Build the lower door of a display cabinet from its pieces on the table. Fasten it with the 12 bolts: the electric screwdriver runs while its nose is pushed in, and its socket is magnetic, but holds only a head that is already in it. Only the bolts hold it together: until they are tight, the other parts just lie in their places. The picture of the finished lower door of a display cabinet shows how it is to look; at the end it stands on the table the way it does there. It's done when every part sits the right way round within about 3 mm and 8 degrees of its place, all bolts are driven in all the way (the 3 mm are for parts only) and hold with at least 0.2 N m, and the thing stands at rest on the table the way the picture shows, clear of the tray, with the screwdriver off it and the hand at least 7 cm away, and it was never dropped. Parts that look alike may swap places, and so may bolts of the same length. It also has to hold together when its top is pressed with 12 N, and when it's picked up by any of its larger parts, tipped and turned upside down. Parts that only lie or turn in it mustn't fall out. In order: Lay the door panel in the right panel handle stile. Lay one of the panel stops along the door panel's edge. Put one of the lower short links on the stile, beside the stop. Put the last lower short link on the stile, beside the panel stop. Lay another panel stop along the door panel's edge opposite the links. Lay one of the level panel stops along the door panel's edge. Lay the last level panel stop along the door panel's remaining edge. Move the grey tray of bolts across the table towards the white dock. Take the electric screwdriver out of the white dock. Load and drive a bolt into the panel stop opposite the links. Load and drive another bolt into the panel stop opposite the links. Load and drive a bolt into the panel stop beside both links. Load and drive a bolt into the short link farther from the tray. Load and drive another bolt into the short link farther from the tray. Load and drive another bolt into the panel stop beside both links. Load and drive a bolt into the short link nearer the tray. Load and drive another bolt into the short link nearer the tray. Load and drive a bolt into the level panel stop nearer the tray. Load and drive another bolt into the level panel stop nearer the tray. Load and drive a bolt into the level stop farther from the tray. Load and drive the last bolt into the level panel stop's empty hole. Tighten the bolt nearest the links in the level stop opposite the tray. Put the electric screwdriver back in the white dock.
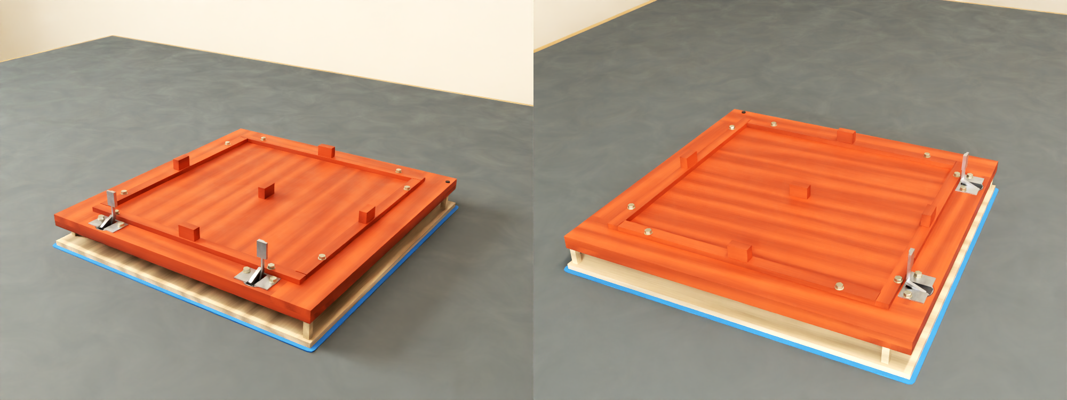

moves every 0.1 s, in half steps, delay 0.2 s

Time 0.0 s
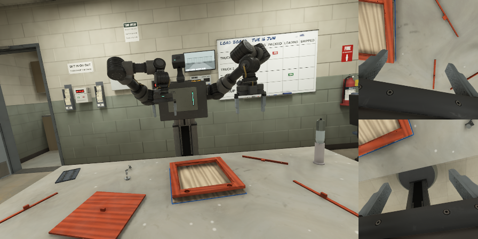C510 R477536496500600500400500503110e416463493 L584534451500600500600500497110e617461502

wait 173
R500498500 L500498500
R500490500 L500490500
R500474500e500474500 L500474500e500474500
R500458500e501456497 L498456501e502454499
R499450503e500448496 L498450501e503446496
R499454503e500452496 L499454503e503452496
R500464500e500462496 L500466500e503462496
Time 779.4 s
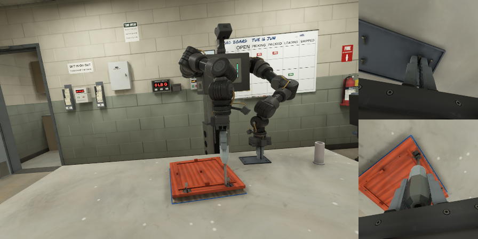C510 R539559407500600500472500404034e518466462 L608608480500600500600500507006e659513501

hold
hold
hold
hold
L499494498
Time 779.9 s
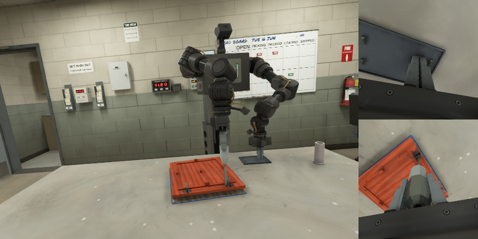C510 R539560408501600500472500404034e518466462 L609608480500600500600500507002e659513501

R500508500 L499486498500502500500
L499476498499506503500
L496468497497510504500
L490464494496524506500
L484466490494542512500
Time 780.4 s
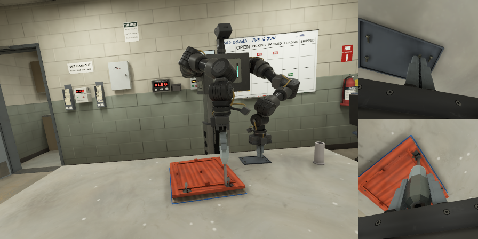C510 R539560407500600500472500404034e518466462 L608603480499600499600501504002e661511500

L478474486488564517500e534472493
L473484484482580522500
L468488480475590523500
R501506502 L466492481471594523500e538484502
L466492479465596523500
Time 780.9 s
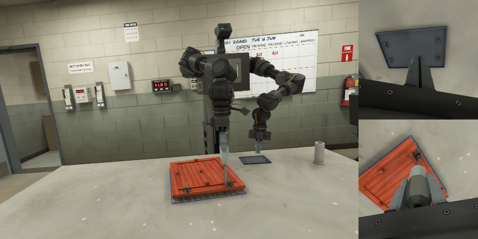C510 R539560408500600500472500404034e518466462 L602597476481598492584512447002e669505498

L464492480459596522500
L466492479451592519500e529490504
L466490479447590519500
R500508500 L468490480443586516500
L468490480438584514500
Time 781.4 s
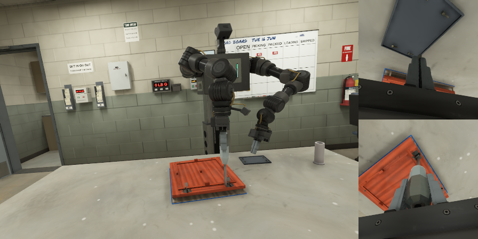C510 R539560408500600500472500404034e518466462 L593595471454587483515489402002e676502499

L468492480433580512500e506502504
L469492481428578512500
L469490481424572512500e503522512
Re498516501 L469490481420568509500e501532517
L470490479415564507500e499542521
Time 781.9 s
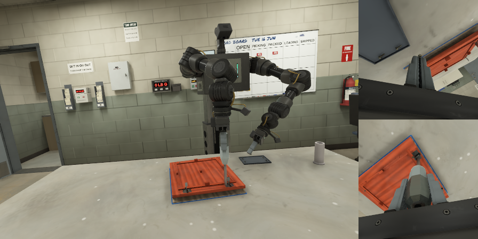C510 R539560408500600500472500404034e518466462 L585592466431569477456435438002e678503500

L470488479412560506500e494544520
R498506501 L470488479410552505500
L468486480405548505500e476544520
L467488482402542504500
L469488481400538503500e462550522
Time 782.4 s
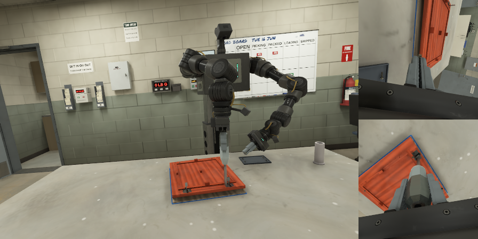C510 R539560408500600500472500404034e518468462 L577589461415544472449419527002e674514505

R500508500 L470488483402530502500e459554526
R500508500 L474488482402524502500
L477488484412518502500
L481490487426514502500
L485494492445508502500
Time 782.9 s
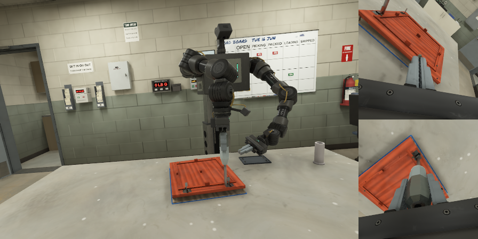C510 R539561408500600500472500404034e518468462 L570586456406517469466473590002e663526511

L490496494463504502500
L496496495482502500500
L499500498494500501500
hold
L500502500
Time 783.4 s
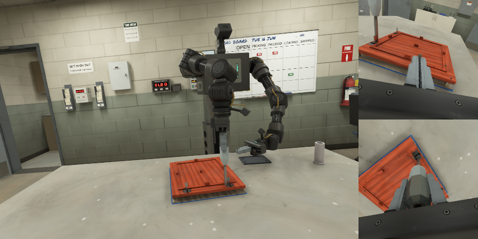C510 R539561408500600500472500404034e518468462 L568584455405507470470501596002e655531514

hold
hold
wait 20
R500504500
R500496500
R500484500
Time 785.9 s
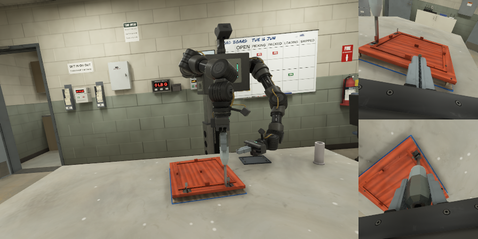C510 R539561408500600500472500404034e518468462 L568585455405507470470501595002e655532515

R500470500
R500448500
R503440507
R509442518
R517448532
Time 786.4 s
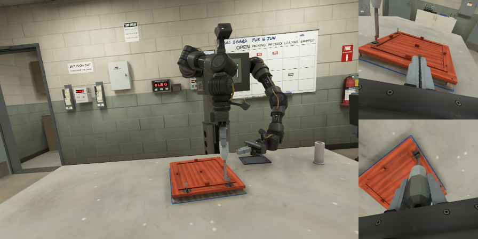C510 R539554407500600500472500404034e517464462 L568585455405507470470500595002e655532515

R528458551e463458506
R542466571 Le500498500
R551470584
R555470587e484466508
R558472585e499460507
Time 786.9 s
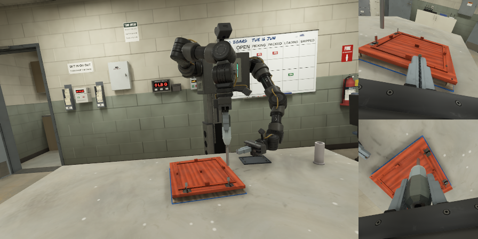C510 R546543419500600499472499404034e508454463 L568585455405507470470501595002e654532515

R555476584
R555476587e511474504
R551474584e520462504
R547476580
R542480571
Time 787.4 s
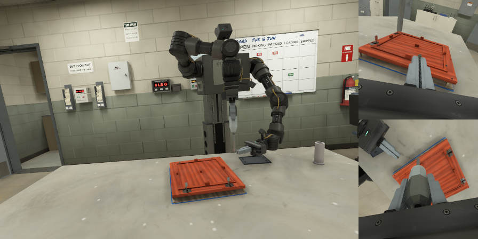C510 R561536443500600499472499404034e508445465 L568585455405507470470501595002e655532515

R534484553
R522490532e516488501
R510496515
hold
hold
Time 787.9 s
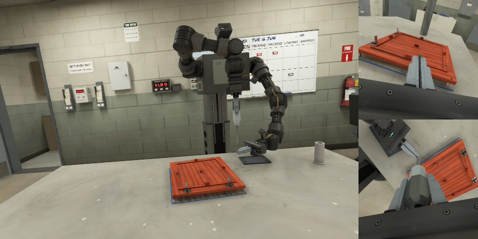C510 R568533455500600499472499404034e512441465 L568585455405507470470501595002e654532515

hold
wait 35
R501500502
R501510502
R501524502
R501534502
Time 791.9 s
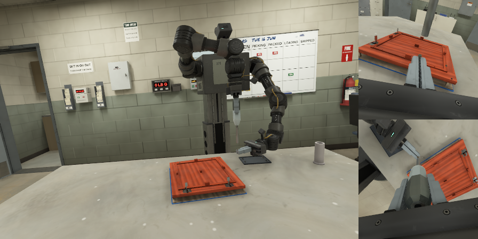C510 R568533455500600500472500404034e512441465 L568585455405507470470501595002e654532515

R501534502
R499526503
R499516503 L500498500
R501508502
R501508502
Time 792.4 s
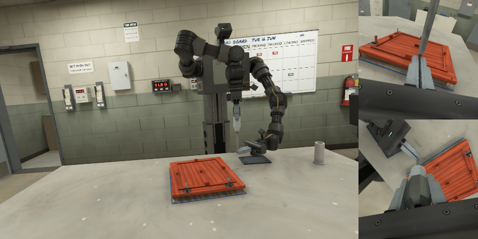C510 R568541455500600500473500404034e513447464 L568585455405507470470500595002e654532515

R499510503
R499512503
R498510501
hold
R501500502
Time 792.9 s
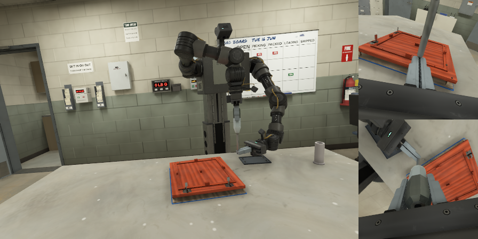C510 R568543455501600499473499404033e513449463 L568585455405508470470500595002e654532515

R501498502
R501496502 L501494502498500501505
R499496503 L501496502
hold
hold
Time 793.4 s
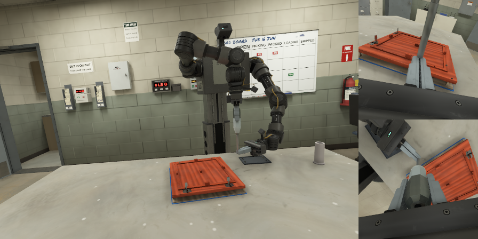C510 R569542455500600500472500404034e513448463 L568585455405507470470501595002e655531515

hold
hold
R501500502
L500498500
hold
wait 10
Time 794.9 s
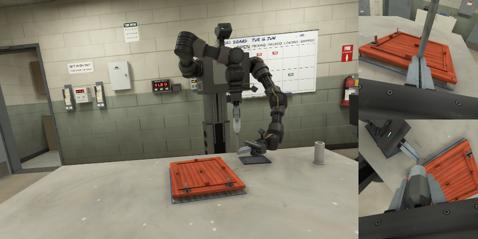C510 R568542455500600499473499404034e513448463 L568585455405507470470501595002e654531515

hold
hold
hold
hold
hold
hold
hold
hold
hold
hold
L500498500501500502500
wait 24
L501498502500500500515
L501498502500500500507
hold
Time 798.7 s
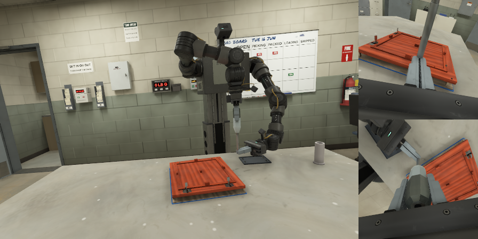C510 R568542455500600499472499404034e513448463 L568585455405507470470500595002e654532515

hold
L500498500
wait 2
R500498500 L504498503
R500494500 L511496504
R497490495 L519496507504500500500
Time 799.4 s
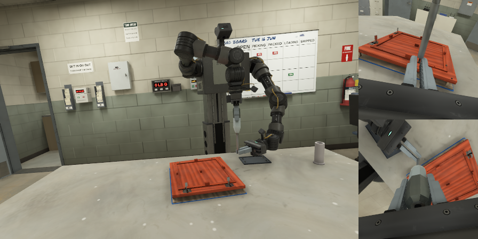C510 R568543455500600500472500404034e513448463 L568585455405507470470500595007e654532515

R491484486 L527498510513498500500
R486484471 L527502514529496500500
R480490452 L526504517546494498500
R468500429e490498502 L519504517565488498500e567464484
R459508413 L514506516581484499500
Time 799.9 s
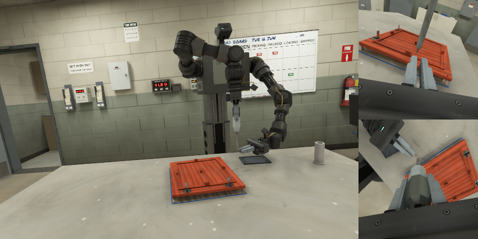C510 R566540451500600500473500404034e511447464 L573584457405511469468487594007e665527512

R454512407 L509506518592478498500
R451514406 L507508519596472497500
R451514406 L505508520596466497500
R454512407 L505508520596462497500
R459514413 L507506519593456496500e515478489
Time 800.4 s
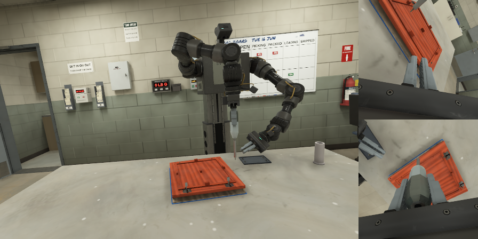C510 R555543429501600501472501404034e511450463 L576586461412536470453428551007e678519509

R464518424 L507508519589452496500
R475524443 L509506520588446494500
R485530463 L509506520584440491500
R492534484 L509504518580436491500e486490489
R496530495 L505506520575432491500
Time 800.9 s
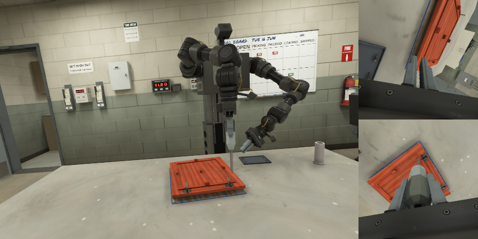C510 R546549409501600500472501404034e520459462 L578588466426562475448423463007e680515507

R498520501 L507506519571428491500
R501514502 L508506521567424488500
R503506501 L509504520564420485500e458500487
L508504521561416484500
L508504521554414483500
